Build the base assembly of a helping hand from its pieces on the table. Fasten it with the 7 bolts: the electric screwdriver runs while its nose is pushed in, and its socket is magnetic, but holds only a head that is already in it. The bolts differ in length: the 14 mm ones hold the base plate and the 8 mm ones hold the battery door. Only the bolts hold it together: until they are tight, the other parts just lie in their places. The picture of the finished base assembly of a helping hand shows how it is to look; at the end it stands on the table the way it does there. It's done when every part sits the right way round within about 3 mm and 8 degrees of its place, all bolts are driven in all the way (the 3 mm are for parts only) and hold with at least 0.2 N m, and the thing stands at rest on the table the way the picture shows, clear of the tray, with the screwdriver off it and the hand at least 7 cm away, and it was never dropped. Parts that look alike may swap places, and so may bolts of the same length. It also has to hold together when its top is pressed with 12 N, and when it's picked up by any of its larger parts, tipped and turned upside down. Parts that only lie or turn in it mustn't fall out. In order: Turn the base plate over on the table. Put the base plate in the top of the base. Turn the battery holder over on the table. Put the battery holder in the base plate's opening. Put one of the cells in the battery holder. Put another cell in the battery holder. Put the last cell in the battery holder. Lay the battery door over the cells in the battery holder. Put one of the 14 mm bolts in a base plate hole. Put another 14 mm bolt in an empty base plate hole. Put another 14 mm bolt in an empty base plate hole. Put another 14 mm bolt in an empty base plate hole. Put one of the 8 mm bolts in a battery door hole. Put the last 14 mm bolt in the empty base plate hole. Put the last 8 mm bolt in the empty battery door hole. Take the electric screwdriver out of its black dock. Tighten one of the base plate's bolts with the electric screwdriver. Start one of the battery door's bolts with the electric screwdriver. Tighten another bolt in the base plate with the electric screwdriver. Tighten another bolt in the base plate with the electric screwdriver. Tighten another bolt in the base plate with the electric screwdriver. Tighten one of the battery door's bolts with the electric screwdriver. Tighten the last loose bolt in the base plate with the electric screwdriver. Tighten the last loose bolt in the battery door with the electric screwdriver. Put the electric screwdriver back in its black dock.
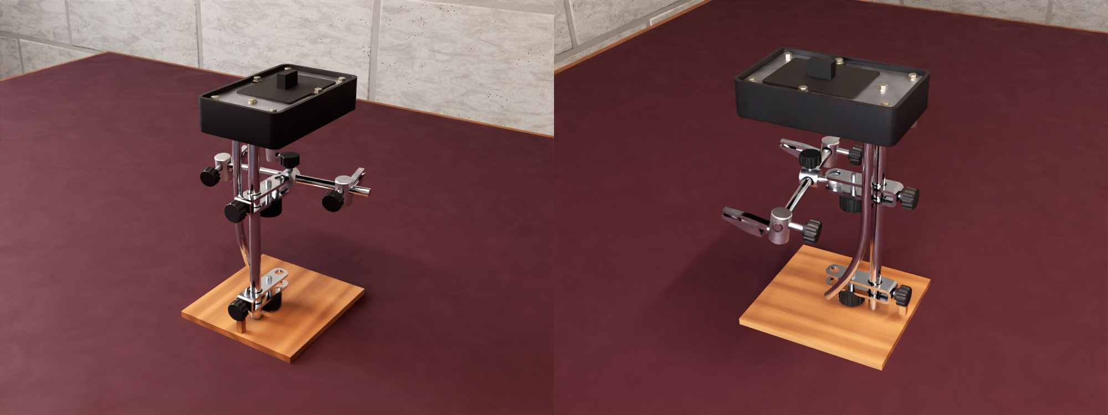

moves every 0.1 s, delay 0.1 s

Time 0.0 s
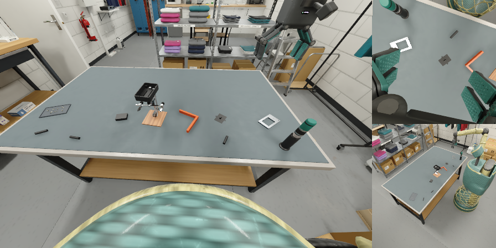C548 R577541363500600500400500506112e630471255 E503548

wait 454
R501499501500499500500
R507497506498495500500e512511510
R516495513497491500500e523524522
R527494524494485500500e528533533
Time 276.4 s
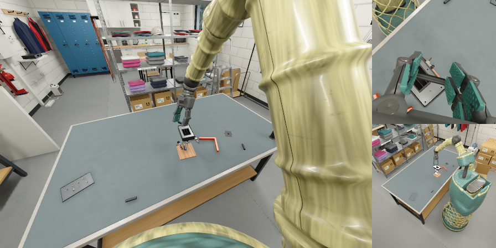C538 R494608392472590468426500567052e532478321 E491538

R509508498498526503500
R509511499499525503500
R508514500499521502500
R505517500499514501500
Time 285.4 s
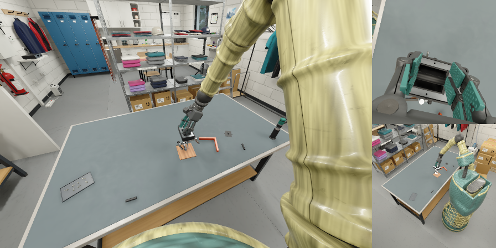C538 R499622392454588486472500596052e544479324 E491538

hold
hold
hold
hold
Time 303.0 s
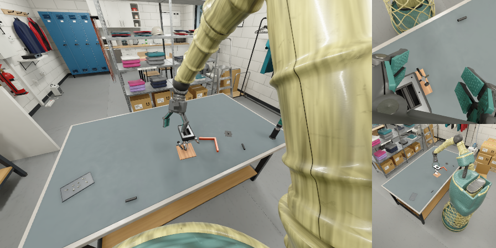C538 R485607377486591462406499534094e535476319 E491538

R489495482502473500497
R491494482502474500500
R492494483502474500500
R492494484502474500500
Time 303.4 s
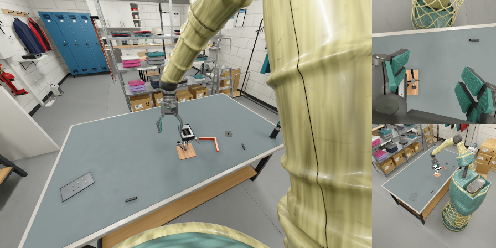C538 R480605370502593462400499493091e531474315 E491538

R493495485502474500500
R494495486502474500500
R493495485501474501500
R492495484501474501504
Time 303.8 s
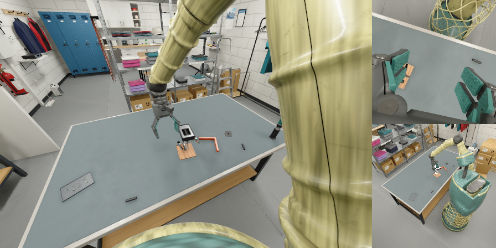C538 R477603363516594469411500454091e528472311 E491538

R493495485502475501500
R493495485502474502500
R494496486501474502497
R495498488501474502500
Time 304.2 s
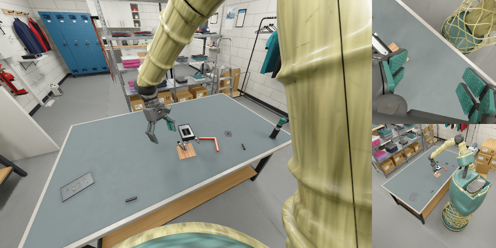C538 R474601357524595480437500423095e529469307 E491538

R495499488501474502500
R494499487501474503500
R494500487501474503503
R494502488501474503500
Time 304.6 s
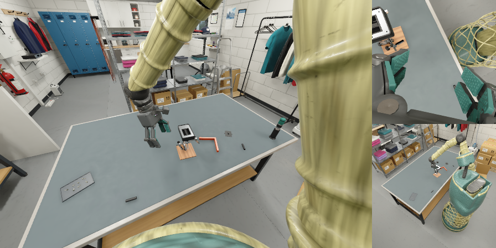C538 R472600351526596492472500404092e531467304 E491538

R494503488501474503500
R493505487500474504496
R492507487499474504500
R491510488499474504500
